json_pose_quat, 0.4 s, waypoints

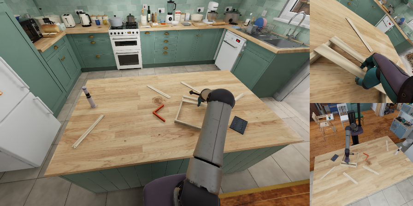R 705 -335 41, 0 -1 -100, 87 -48 1, 17, tips 15 24 124, 15 67 126, 7 45 63, -10 42 57, -22 42 52. Base. Camera 24 142 790, 70 -9 -71, -13 -99 0
{"arm": {"position": [0.705, -0.335, 0.041], "rotation": [0.003, 0.862, 0.508, -0.001], "gripper": 0.017, "thumb": [0.015, 0.024, 0.124], "index": [0.015, 0.067, 0.126], "middle": [0.007, 0.045, 0.063], "ring": [-0.010, 0.042, 0.057], "little": [-0.022, 0.042, 0.052]}, "base": [0.000, 0.000, 0.000]}

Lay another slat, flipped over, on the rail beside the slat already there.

{"arm": {"position": [0.704, -0.333, 0.040], "gripper": 0.002, "thumb": [0.015, 0.033, 0.123], "index": [0.016, 0.060, 0.124], "middle": [0.007, 0.045, 0.064], "little": [-0.021, 0.042, 0.051]}}
